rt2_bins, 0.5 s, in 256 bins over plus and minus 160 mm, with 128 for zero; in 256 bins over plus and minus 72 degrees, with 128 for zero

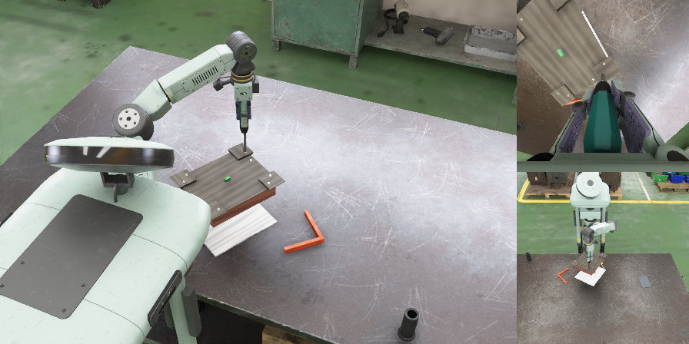R 752 -10 332, 0 0 -100, 89 45 -1, 27. Base. Camera -530 -610 1448, 67 29 -69, 39 -92 -1

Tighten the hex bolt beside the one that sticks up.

0 128 128 126 128 128 128 255 128 128 128
